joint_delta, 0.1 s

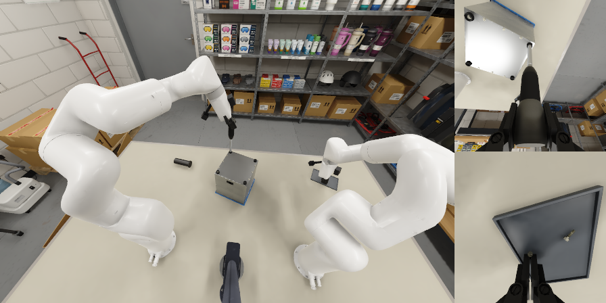R joints -55 27 37 123 -40 49 -37, 478 -517 791, -18 -19 -97, 74 -68 0, 2. L joints -1 -5 23 101 25 72 115, 492 54 1154, 6 -42 -91, 99 14 1, 34. Camera -81 9 1568, 68 8 -73, 11 -99 0

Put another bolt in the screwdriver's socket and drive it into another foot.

R495487507501513507490499 L500501500500500501500486
